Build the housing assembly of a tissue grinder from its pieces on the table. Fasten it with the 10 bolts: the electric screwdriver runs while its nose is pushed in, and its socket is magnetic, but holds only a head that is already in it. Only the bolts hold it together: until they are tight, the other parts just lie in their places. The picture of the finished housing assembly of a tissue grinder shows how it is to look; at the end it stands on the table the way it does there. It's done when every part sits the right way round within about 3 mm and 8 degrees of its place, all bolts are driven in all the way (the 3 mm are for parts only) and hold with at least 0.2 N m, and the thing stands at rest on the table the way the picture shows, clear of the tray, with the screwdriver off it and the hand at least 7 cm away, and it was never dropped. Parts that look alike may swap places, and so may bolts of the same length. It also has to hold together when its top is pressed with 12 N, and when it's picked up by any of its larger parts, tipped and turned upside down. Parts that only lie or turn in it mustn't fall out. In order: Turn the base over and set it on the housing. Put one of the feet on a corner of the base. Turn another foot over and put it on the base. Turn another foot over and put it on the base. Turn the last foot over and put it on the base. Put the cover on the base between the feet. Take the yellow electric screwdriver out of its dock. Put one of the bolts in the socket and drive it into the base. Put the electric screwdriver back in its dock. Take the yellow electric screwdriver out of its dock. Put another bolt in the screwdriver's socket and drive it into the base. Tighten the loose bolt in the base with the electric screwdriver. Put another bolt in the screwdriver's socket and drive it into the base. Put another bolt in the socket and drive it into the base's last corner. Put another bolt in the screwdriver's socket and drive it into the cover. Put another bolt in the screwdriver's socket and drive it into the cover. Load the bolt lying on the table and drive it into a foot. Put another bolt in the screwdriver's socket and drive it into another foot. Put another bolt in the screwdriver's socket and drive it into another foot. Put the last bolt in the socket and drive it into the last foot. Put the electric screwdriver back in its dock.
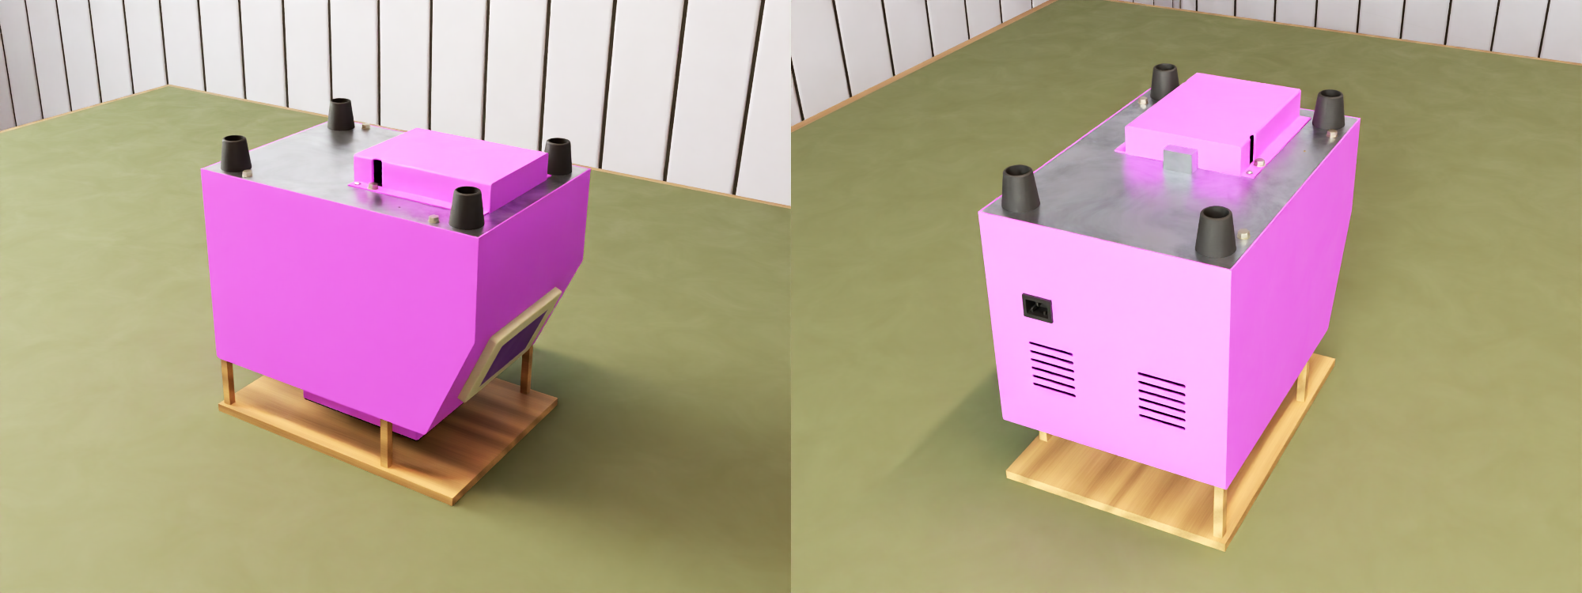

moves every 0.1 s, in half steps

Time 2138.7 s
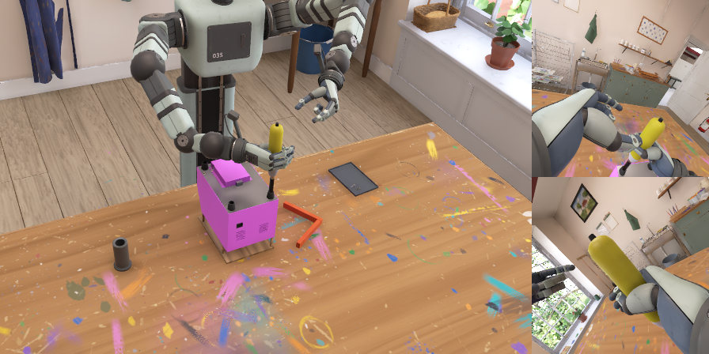C539 R530727550593496535535499406000t512547597i517537603m504532600r490537601e434702600 L539705560424534445442500581035t513494604i513428605m505463562r492466555e578673674

hold
hold
Rr501497499
hold
hold
hold
hold
hold
hold
hold
hold
hold
Rt505515492
hold
hold
hold
hold
hold
hold
hold
hold
hold
hold
hold
hold
hold
hold
Rt505515491
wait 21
R498498502
R498494502
R498490502
R498486502t505515492
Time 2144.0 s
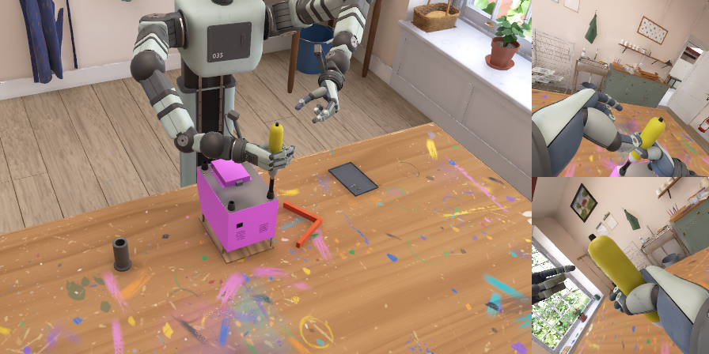C539 R530727550593496535535500407000t511547597i517537603m504532600r490536601e434702600 L539705559423534445442500581035t513494604i513428605m505463562r492466555e578673674

R498482504
R496480504
hold
hold
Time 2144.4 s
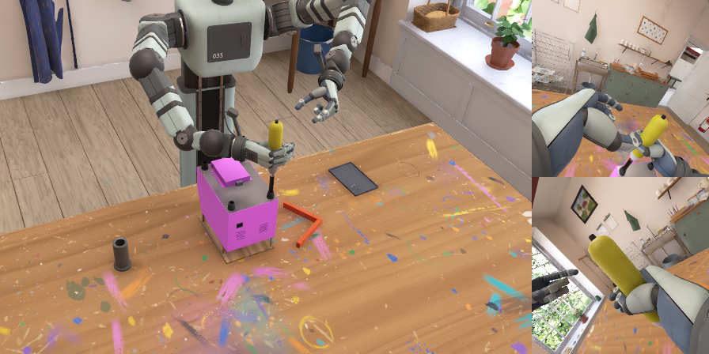C539 R530724550593495535535499406000t511547597i517537603m504532600r490536601e433700600 L539705560424534445442500581035t513494604i513428605m505463562r492466555e578672674

hold
hold
hold
hold
Ri498485491
